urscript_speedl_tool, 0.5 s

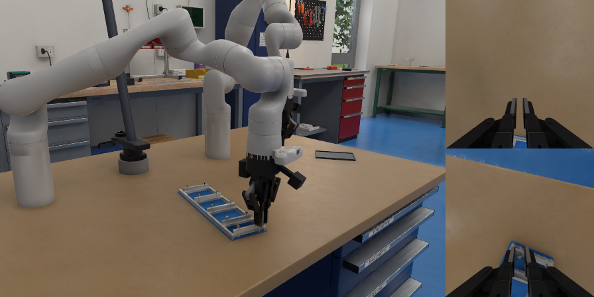R 90 361 768, 0 100 1, -59 1 -80, 14. L 169 277 1087, 0 100 0, 67 0 -74, 10. Camera 408, 0 26 96, 100 -1 0

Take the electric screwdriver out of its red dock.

speedl(in_tool([-0.003, 0.004, -0.022, 0.00, 0.00, -0.02]), a=5) # right
rq_move(94) # right
speedl(in_tool([0.000, 0.000, 0.000, 0.00, 0.00, 0.00]), a=5) # left
rq_move(225) # left
